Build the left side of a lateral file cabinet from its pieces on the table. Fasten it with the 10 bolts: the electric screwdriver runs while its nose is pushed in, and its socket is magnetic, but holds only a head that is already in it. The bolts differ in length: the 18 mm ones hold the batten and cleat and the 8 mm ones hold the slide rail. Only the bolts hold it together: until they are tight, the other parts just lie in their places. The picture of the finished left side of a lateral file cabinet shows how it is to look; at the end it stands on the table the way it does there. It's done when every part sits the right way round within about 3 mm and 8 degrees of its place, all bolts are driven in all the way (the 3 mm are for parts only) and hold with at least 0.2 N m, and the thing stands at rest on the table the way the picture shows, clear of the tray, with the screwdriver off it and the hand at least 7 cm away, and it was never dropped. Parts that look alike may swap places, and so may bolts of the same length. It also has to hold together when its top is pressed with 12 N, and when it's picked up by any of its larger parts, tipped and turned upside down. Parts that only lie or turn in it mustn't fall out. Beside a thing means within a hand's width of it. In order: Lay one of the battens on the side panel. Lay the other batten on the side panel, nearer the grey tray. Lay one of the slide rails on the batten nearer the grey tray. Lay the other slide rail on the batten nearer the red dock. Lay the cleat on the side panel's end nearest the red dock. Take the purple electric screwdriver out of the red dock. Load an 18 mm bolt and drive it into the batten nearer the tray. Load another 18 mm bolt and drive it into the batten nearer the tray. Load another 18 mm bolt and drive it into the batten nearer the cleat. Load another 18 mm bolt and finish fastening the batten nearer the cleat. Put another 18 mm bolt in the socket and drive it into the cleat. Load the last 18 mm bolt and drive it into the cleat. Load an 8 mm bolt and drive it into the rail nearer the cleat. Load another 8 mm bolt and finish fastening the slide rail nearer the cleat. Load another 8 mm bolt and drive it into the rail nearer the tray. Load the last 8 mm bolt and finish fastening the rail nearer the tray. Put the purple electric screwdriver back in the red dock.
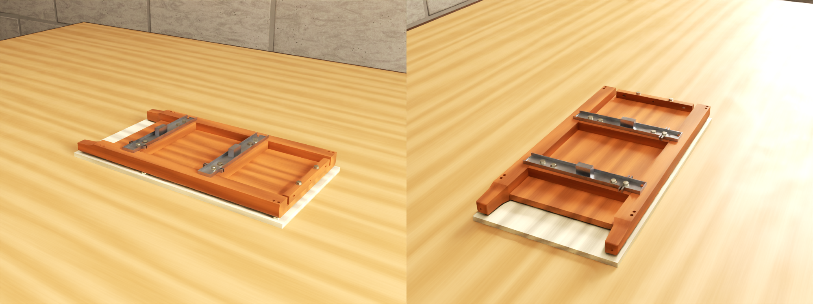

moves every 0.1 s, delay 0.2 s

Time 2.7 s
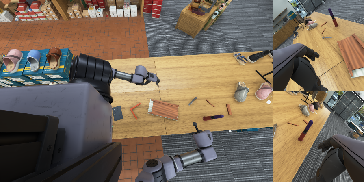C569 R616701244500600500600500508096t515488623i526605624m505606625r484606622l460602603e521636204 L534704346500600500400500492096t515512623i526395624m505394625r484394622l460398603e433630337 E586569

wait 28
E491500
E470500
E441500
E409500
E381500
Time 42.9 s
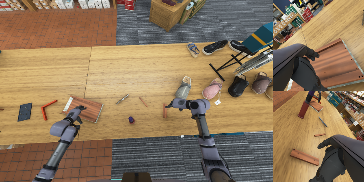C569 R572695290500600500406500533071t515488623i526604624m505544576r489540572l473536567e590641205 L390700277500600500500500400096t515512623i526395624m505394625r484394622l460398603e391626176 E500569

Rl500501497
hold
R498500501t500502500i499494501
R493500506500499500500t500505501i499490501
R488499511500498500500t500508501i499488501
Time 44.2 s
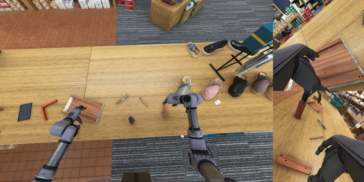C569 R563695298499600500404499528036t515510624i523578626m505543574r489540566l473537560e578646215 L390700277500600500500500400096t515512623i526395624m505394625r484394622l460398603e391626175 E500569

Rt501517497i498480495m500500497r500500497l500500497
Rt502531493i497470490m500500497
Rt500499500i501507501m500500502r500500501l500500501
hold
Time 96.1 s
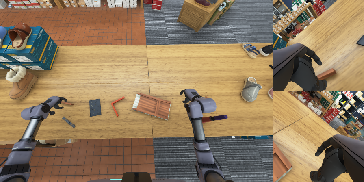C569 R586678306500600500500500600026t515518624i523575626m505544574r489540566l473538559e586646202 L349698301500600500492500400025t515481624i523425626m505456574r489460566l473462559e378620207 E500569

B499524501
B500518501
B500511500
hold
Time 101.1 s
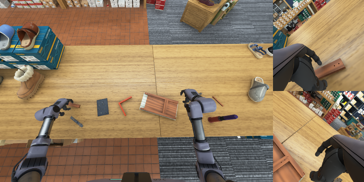C569 R588680305499600500500500600026t515518624i523575626m505544574r489540566l473538559e587648201 L357713299500600500495500400025t515481624i523425626m505456574r489460566l473462559e387632209 E500569

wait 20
L501503503
L501508508
L502511509
L501511505
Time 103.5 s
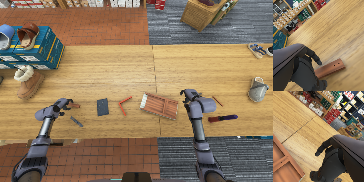C569 R588680305499600500500500600026t515518624i523575626m505544574r489540566l473538559e587648201 L357714299500600500495500400025t515481624i523425626m505456574r489460566l473462559e388632210 E500569

L501509501
L500505499
L500502500
hold
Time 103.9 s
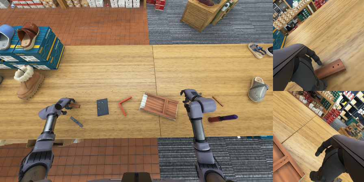C569 R588680305500600500500500600026t515518624i523575626m505544574r489540566l473538559e587648201 L358718302501600500495500400025t515481624i523425626m505456574r489460566l473462559e391635215 E500569

hold
hold
hold
hold
hold
hold
hold
hold
Li500499500
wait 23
Lt500499500i500501500
Lt500496500i500504500
Li500505500
Lt500496500
Lt500497500i500505500
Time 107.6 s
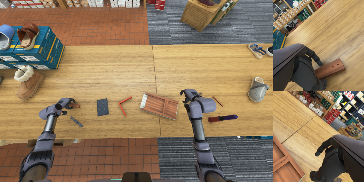C569 R588680305499600500500500600026t515518624i523575626m505544574r489540566l473538559e587648201 L358719302500600500495500400023t515479624i523427626m505456574r489460566l473462559e391635215 E500569

Lt500497500i500505500
Lt500497500i500505500
Lt500497500i500506500
Lt500496500i500506500
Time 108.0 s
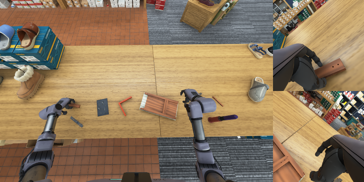C569 R588680305499600500500500600026t515518624i523575626m505544574r489540566l473538559e587648201 L358719302500600500495500400017t515476624i522431626m505456574r489460566l473462559e391635215 E500569

Lt500496500i499507499
Lt500499500i500504499
Lt500495499i499508498m500500499r500500499l500500499
Lt501490497i499512496m500500497r500500497l500500497
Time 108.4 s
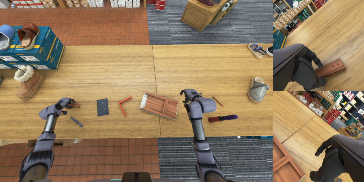C569 R588680305499600500500500600026t515518624i523575626m505544574r489540566l473538559e587648201 L358719302500600500495500400014t515474625i522434626m505456574r489460566l473462559e391635215 E500569

Lt501489497i499512496
Lt502488497i499513496m500500497r500500497
Lm500500497r500500497l500500498
Lm500500497l500500498
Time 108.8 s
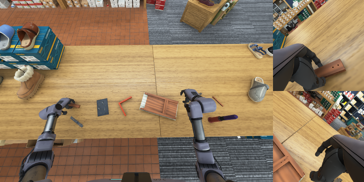C569 R588680305499600500500500600026t515518624i523575626m505544574r489540566l473538559e587648201 L358719302500600500495500400012t514474624i522436626m505456571r489460563l473462556e391635215 E500569

Lm500500497r500500497l500500498
Lm500500497r500499497l500499498
Lm500500497l500499498
Lm500500497r500499497l500499498
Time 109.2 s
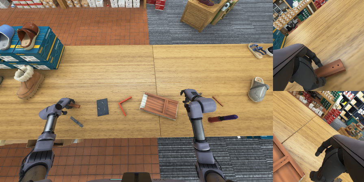C569 R588680305499600500500500600026t515518624i523575626m505544574r489540566l473538559e587648201 L358719302500600500495500400012t514474624i522436626m505456568r489460560l473462554e391635215 E500569

Lm500500497r500499498l500499498
Lm500499498
Lr500499499l500499499
Lm500499499
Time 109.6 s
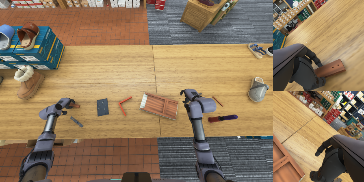C569 R588680305499600500500500600026t515518624i523575626m505544574r489540566l473538559e587648201 L358719302500600500495500400013t514474624i522436626m505456563r488458556l472460551e391635215 E500569

Lt503488497
hold
hold
hold
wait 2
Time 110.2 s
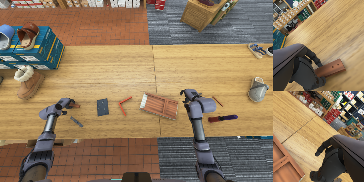C569 R588680305499600500500500600026t515518624i523575626m505544574r489540566l473538559e587648201 L358719302500600500495500400013t515473624i522436626m505455563r488457556l472460551e391635215 E500569

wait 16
L502499500
L510493501500502500500
L520486503500504500500
L530485504500510500500t503488497
L536487505500516500500
L539490505500519500500
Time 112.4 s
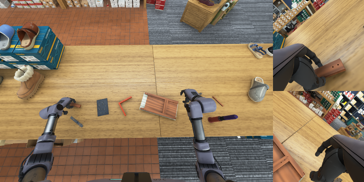C568 R589678307499600500501500600026t515518624i523575626m505544574r489540566l473538559e586647203 L363714306500600500492500400013t515473624i522436626m505455563r488457556l472460551e391633215 E500569

L541491505500520500500
L541493506500520499500
L540494507500520499500
L540494508500519499500
